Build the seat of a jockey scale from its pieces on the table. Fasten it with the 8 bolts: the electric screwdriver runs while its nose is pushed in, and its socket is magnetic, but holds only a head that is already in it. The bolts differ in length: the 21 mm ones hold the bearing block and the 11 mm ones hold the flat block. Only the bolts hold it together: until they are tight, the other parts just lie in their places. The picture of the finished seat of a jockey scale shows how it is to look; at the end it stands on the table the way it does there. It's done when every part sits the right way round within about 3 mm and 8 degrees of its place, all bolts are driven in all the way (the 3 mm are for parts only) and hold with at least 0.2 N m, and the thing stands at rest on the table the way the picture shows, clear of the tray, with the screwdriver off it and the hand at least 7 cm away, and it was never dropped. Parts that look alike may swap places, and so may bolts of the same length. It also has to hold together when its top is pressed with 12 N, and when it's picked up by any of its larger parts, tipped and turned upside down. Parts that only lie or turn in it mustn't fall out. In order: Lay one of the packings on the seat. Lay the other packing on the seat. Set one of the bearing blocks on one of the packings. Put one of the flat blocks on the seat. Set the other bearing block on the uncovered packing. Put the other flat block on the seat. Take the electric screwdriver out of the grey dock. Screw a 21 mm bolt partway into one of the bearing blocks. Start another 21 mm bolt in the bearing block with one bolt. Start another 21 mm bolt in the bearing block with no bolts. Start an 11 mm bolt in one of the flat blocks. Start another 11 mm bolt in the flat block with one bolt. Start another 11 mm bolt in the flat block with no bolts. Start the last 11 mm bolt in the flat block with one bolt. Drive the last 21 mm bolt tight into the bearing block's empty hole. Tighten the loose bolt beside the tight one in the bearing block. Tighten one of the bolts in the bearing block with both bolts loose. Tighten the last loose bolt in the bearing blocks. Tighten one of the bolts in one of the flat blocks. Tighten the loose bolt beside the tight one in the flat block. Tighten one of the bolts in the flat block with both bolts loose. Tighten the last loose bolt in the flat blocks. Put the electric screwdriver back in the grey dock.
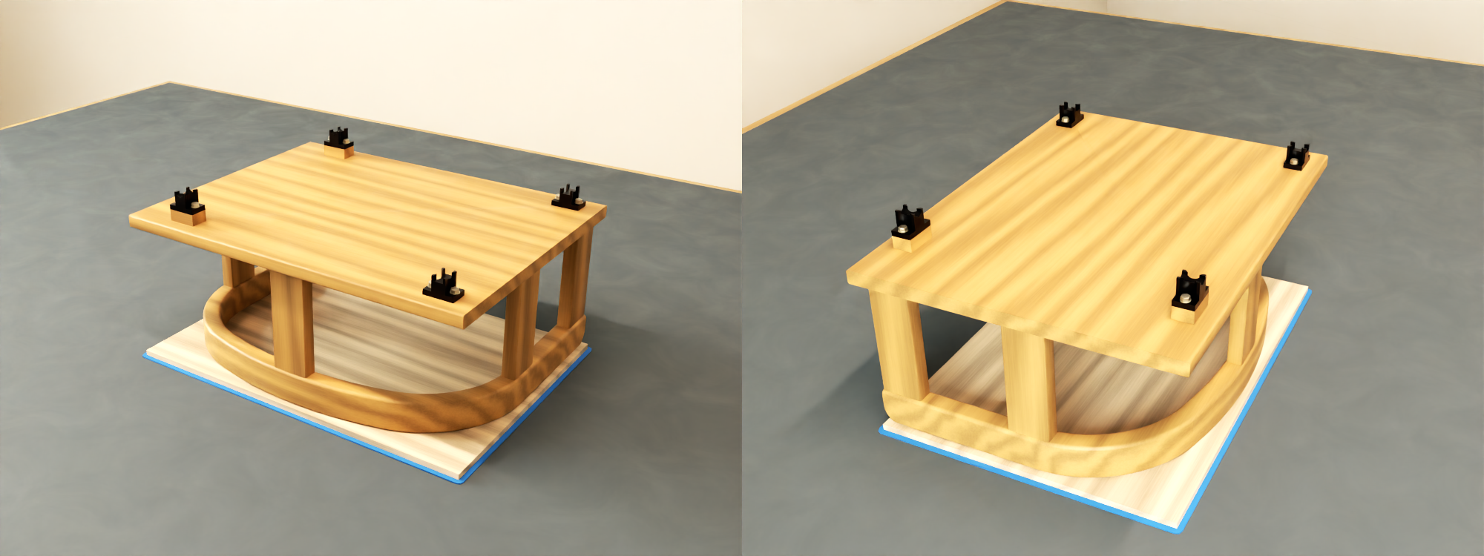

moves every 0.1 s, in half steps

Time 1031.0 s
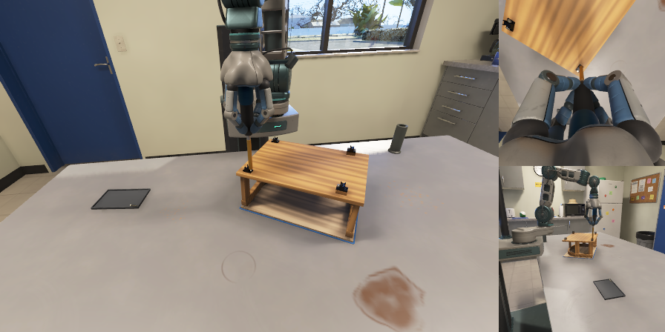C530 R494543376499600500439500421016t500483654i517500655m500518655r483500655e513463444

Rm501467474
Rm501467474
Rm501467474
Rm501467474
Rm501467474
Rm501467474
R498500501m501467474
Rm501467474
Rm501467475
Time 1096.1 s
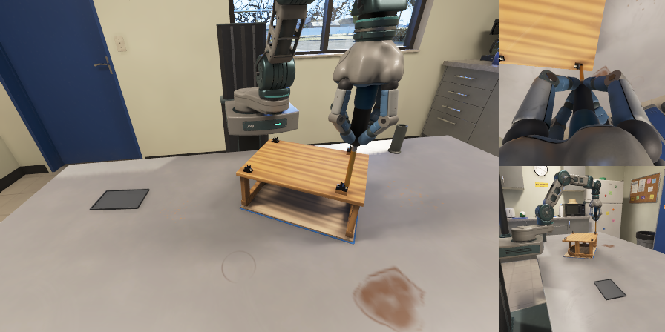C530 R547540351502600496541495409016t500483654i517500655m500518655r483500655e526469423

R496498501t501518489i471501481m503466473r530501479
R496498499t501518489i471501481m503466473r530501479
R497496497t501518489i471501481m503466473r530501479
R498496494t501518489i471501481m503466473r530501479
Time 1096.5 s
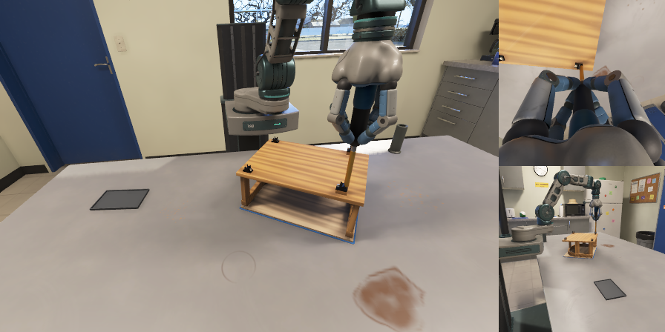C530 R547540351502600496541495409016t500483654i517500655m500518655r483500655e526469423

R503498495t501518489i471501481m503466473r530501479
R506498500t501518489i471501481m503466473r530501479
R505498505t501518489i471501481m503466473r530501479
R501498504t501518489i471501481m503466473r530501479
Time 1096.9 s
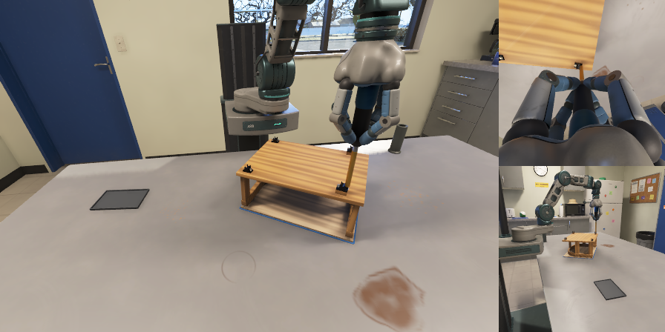C530 R547540350502600496541495409016t500483654i517500655m500518655r483500655e527470423

R496498501t501518489i471501481m503466473r530501479
Rt501518489i471501481m503466473r530501479
Rt501518489i471501481m503466473r530501479
Rt501518489i471501481m503466473r530501479
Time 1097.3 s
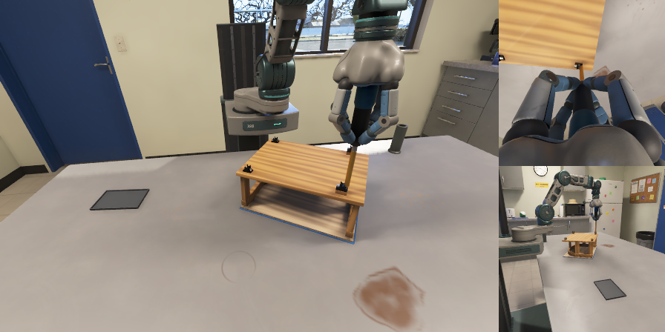C530 R547540351502600496541495409016t500483654i517500655m500518655r483500655e526469423

Rt501518489i471501481m503466473r530501479
Rt501518489i471501481m503466473r530501479
R498500501t501518489i471501481m503466473r530501479
Rt501518489i471501481m503466473r530501479
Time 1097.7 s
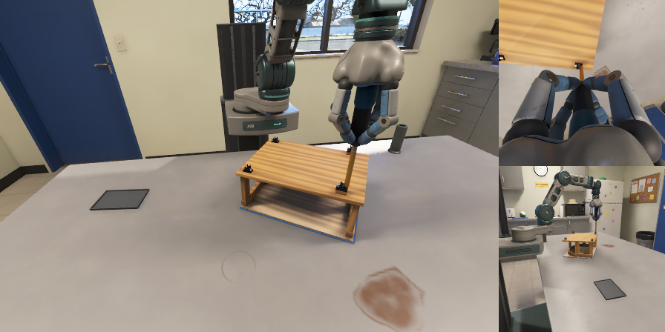C530 R547540350502600496541495409016t500483654i517500655m500518655r483500655e526469423

R498502501t501518489i471501481m503466473r530501479
Rt501518489i471501481m503466473r530501479
Rt501518489i471501481m503466473r530501479
Rt501518489i471501481m503466473r530501479
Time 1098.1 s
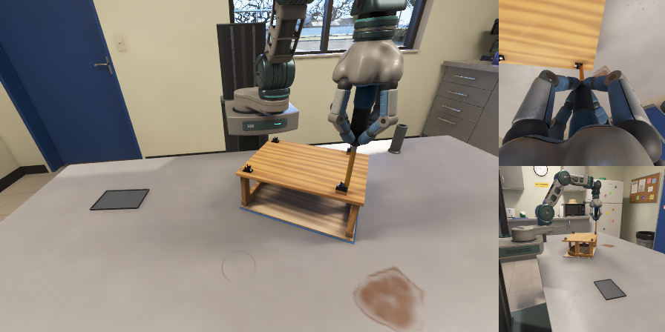C530 R547540351502600495541495409016t500483654i517500655m500518655r483500655e526469423

Rt501518489i471501480m503466473r530501479
Rt501518489i471501480m503466473r530501479
R500500500t501518489i471501480m503466473r530501479
R500496500t501518489i471501481m503466473r530501479
Rt501518489i471501481m503466473r530501479
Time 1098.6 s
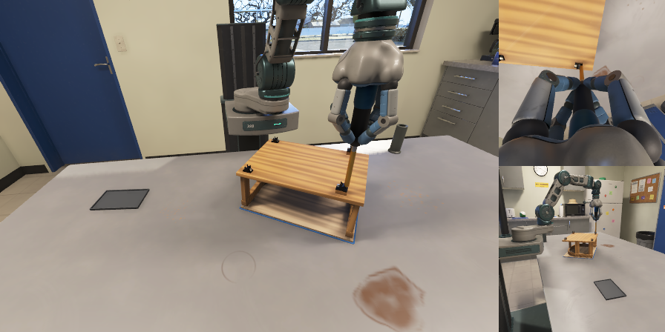C530 R547540350502600496541495409016t500483654i517500655m500518655r483500655e526469423

Rt501518489i471501480m503466473r530501479
R500496500t501518489i471501480m503466473r530501479
Rt501518489i471501480m503466473r530501479
Rt501518489i471501480m503466473r530501479
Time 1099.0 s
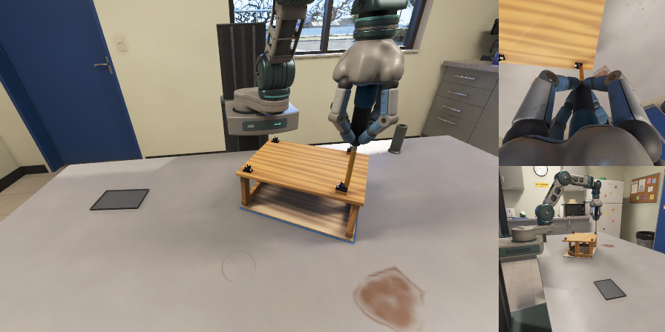C530 R547540350502600496541495409016t500483654i517500655m500518655r483500655e526469423

R501498502t501518489i471501480m503466473r530501479
Rt501518489i471501480m503466473r530501479
Rt501518489i471501480m503466473r530501479
R501498502t501518489i471501480m503466473r530501479
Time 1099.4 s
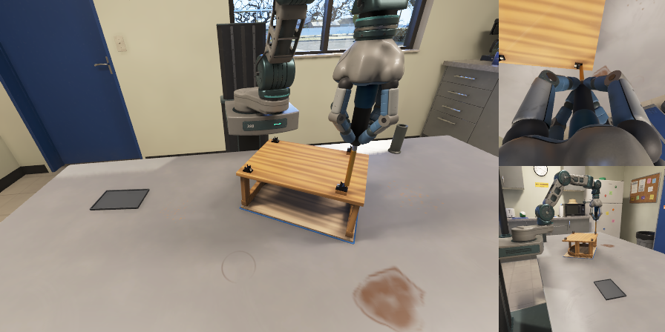C530 R547540351502600496541495409016t500483654i517500655m500518655r483500655e526469423

R501500502t501518489i471501480m503466473r530501479
Rt501518489i471501480m503466473r530501479
R498500501t501518489i471501480m503466473r530501479
R498500501t501518489i471501480m503466473r530501479
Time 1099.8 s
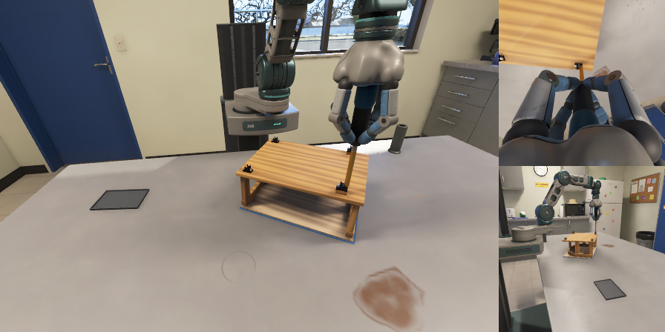C530 R547540351502600496541495409016t500483654i517500655m500518655r483500655e526469423

Rt501518489i471501480m503466473r530501479
Rt501518489i471501480m503466473r530501479
Rt501518489i471501480m503466473r530501479
Rt501518489i471501480m503466473r530501479
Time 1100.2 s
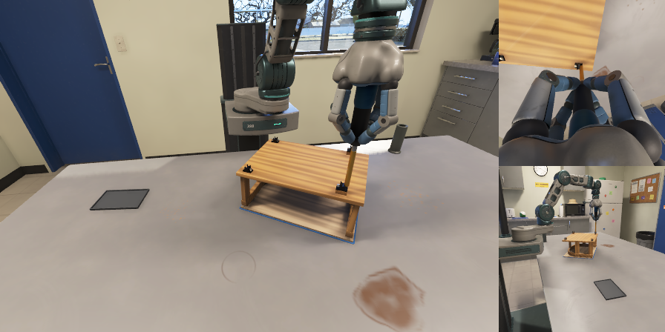C530 R547540351502600496541495409016t500483654i517500655m500518655r483500655e526469423

Rt501518489i471501480m503466473r530501479
Rt501518489i471501480m503466473r530501479
R500500500t501518489i471501480m503466473r530501479
Rt501518489i471501480m503466473r530501479
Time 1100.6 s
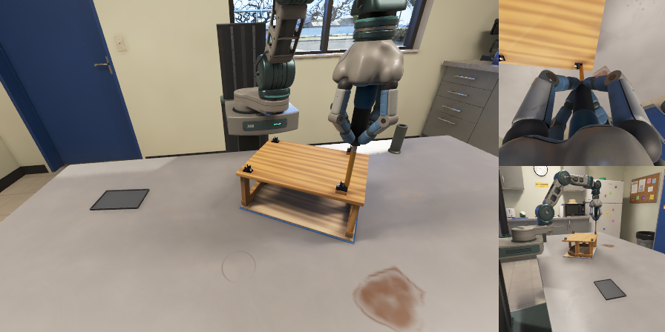C530 R547540351502600496541495409016t500483654i517500655m500518655r483500655e526469423

R502500499t501519489i471501480m503466473r530501479
Rt501519489i471501480m503466473r530501479
R501500502t501519489i471501480m503466473r530501479
Rt501518489i471501480m503466473r530501479
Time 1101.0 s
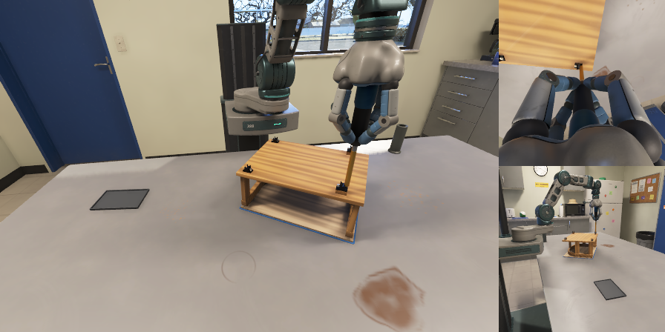C530 R547540351502600496541495409016t500483654i517500655m500518655r483500655e526469423

R499500502t501518489i471501480m503466473r530501479
R496500501t501518489i471501480m503466473
R496500499t501519489i471501480m503466473
R497500497t501519489i471501480m503466473
